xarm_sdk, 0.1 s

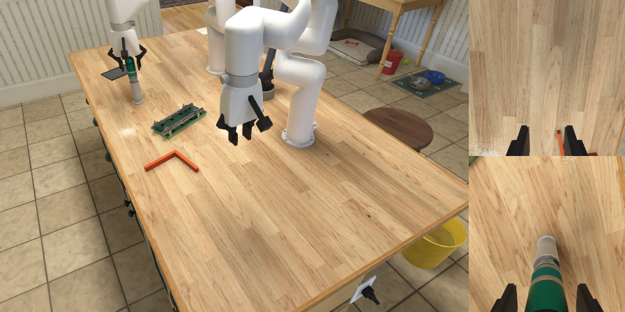R 516 -229 176, 0 0 -100, 95 -31 0, 58. L 423 501 269, 0 0 -100, 100 7 0, 34. Camera 769 1074 771, -38 -65 -66, -87 50 0
right.set_servo_cartesian([516.2, -229.5, 176.4, -179.8, -0.1, 72.1])
right.set_gripper_position(549)
left.set_servo_cartesian([422.9, 500.5, 269.4, 179.8, 0.2, 94.2])
left.set_gripper_position(327)

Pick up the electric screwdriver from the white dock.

right.set_servo_cartesian([516.2, -229.4, 172.4, -179.8, -0.2, 72.1])
